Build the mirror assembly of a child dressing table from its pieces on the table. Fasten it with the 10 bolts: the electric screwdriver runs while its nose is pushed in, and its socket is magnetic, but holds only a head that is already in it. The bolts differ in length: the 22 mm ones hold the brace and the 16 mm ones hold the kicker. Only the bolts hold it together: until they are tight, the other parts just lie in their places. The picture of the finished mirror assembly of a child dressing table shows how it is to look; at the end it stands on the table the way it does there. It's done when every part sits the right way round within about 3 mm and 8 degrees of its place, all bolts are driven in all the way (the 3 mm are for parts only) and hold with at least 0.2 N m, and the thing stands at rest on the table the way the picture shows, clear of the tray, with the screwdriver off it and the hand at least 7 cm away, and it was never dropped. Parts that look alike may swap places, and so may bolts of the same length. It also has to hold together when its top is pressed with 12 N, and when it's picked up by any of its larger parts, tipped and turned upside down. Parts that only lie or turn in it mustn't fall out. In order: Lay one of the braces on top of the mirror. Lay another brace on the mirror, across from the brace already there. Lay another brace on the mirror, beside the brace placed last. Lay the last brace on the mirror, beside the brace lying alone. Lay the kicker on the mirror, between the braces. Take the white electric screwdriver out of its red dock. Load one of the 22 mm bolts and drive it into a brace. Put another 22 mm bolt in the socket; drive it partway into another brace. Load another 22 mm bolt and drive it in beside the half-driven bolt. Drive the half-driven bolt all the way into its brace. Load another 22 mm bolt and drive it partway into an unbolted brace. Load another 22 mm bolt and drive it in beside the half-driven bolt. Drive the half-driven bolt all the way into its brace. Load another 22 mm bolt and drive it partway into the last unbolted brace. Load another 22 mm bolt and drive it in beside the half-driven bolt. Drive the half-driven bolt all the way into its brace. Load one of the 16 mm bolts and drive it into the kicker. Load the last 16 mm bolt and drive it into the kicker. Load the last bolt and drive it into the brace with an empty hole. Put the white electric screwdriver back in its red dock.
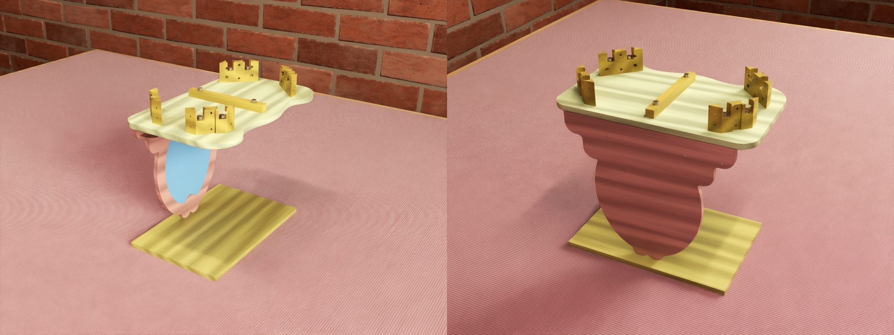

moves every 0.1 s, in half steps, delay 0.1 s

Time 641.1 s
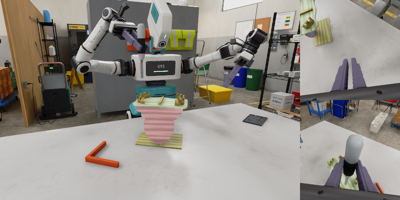C516 R491502458563555444433503426032e405524509 L593549483453588499530517594010e619509556

L588550531496516480500e524506526
L587548529496518482500
L587548527496518482500
L587550526496518480500
L587548526496518480500
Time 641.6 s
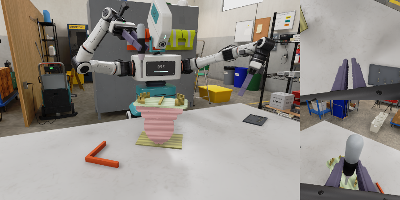C516 R492502458563555445433503426032e405524509 L618563492469595502547514587010e626513563

L589546527496518482500
L589548527496516482500
L587548527496516480500e520508529
L585548528496518480500
L585548526495518483500
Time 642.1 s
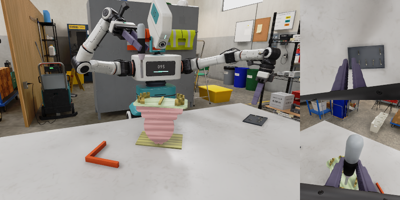C516 R492502458563555445433503426032e405524509 L642577499486599502563507577010e632517569

L580554525497516484500
L569554521497514486500
L548552515498510488500
L524546509
L509534504
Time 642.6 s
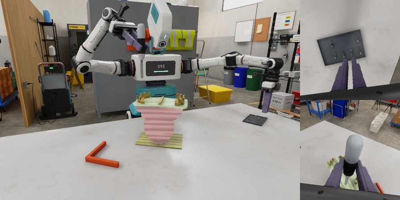C516 R492502458563555444433503426032e405524509 L661591505499600500574500567010e636523575

L502520500
L500508498
hold
hold
hold
hold
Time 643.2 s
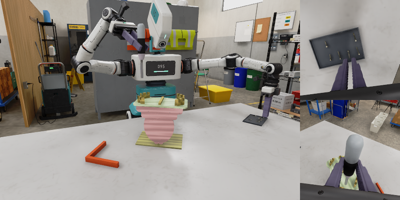C516 R492502458563555444433503426032e405524509 L662596506500600500574500567010e636525575

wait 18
L498504502500498500500
L495508505500494500500
L492514510500490500500
L490520512500486498500
L494520509500488500500
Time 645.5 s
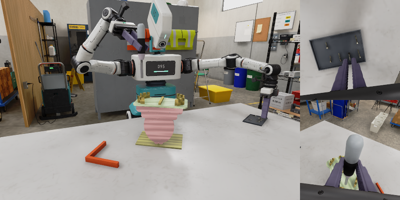C516 R492502458563555445433503426032e405524509 L661598507501600500570500571010e637525577

L497514505
L500510502
L500508500
hold
hold
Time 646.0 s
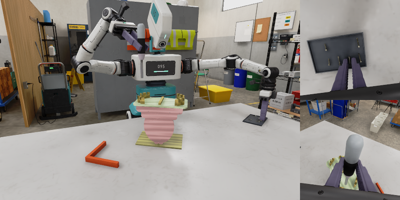C516 R492502458563555444433503426032e405524509 L660602508501600500567500574010e638526578

L500502500500500500490
hold
hold
hold
L500502502
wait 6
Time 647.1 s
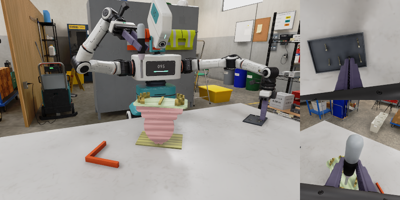C516 R491502458563555444433503426032e405524509 L660602508500600500567500574002e638526578

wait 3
L500498500
L500492500
L498480500
L492468500498498502500
L475460495500492510500e495482497
R502498502 L451458489502486520500
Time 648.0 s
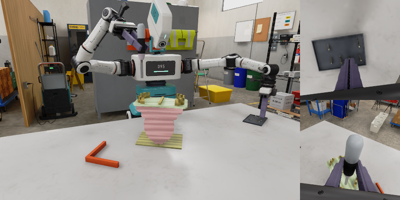C516 R492502458563555444433503426032e405524509 L659597508499600499566501575002e638525579

R511498502 L425460484502480530500
R526496507 L410464479501476536500
R549496513 L404466476502474538500
R568498515498498500500 L401464475502474540500
R575496516498496500500 L401464475502474542500e499502496
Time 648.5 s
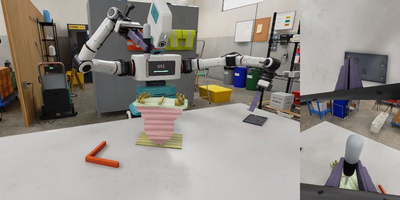C516 R500502460563555445433502426032e408522507 L636586502469595497546517587002e636523576

R575496516500492500500 L401464473502472542500
R571498516500490500500 L401464473500472541500
R566502515500490498500 L401464473500472541500
R564500516500490498500 L403460474500472541500
R562500516500490500500 L405458474502472540500
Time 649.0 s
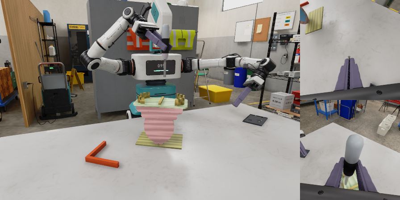C516 R519502464567555449438502421032e421518501 L609576495438577486513527595002e637525577

R565498518500490500500 L405456472502472542500e508510521
R565498520500490500500 L405456472500474543500
R567498519500490500500 L407456472500472541500
R569498517500490498500 L411456473500472541500
R567498517498490498500 L413458473500472541500
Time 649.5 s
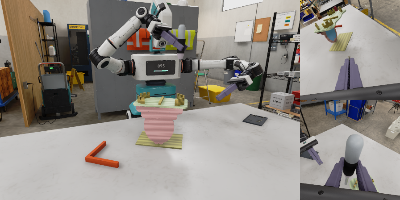C516 R538503469571556457446502416032e434515497 L583565487419550468478524595002e640529582

R562496516498490500500 L413458473500472541500e505516515
R554494514500492500500 L413456473500472541500
R541496510500494498500 L415458474502472538500
R524498505500496498500 L421462473501474535500
R509498502 L434466476500480529500
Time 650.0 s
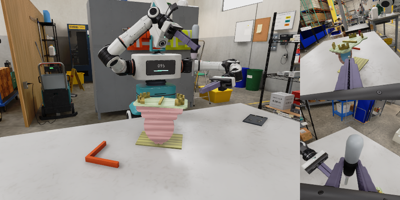C516 R552502473574555462453502412032e445513496 L559553480417519447448508585002e641534585

L454474483500486518500
L473482487500492508500
L486490493498498502500
L495496497
hold
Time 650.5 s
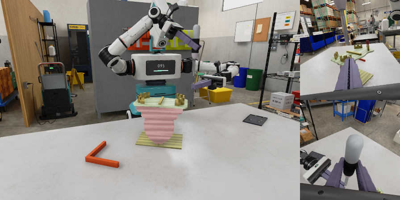C516 R553502473574555462453502412032e446513496 L550548476420509440440502580002e639538581

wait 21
R500500500
R500510500
R502526500
R502534500
R500532502
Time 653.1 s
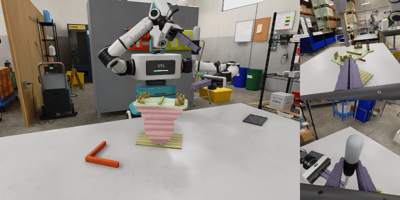C516 R553505473574555462453502412032e446515496 L550548476420509440440502580002e639538581

R500522502
R500512502 L498498500
R498506500
R498506500
R500504500
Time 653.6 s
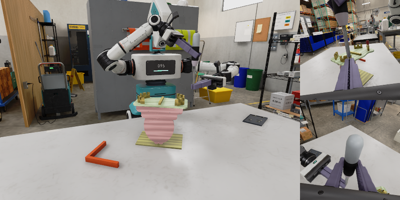C516 R553511473574555462453502412032e444518495 L549548476420510440440502580002e639538581

R502502500
R502502502
R500502502
R498502502
R496502501
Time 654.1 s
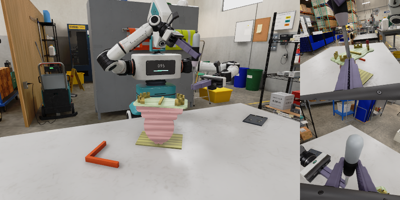C516 R553511473574555462453502412032e444518495 L549548476420510440440502580002e639537581

R498502498
hold
R502502498
R502504500 L502496500498500502500
R500508500
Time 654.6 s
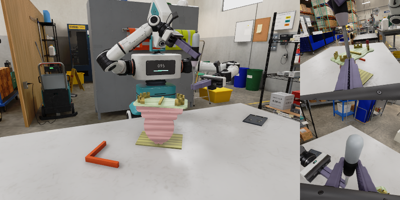C516 R553511473574555462453503412032e444519495 L549548476420510440440502580002e639537580

R500514500
R500518500
R500518500
R500516500
hold
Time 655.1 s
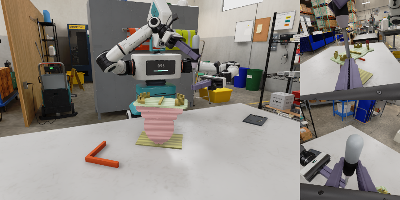C516 R553513473575554462453502412032e443520495 L550549476420510440440502580002e639538581

hold
hold
R500502500
R500494500
R502494500
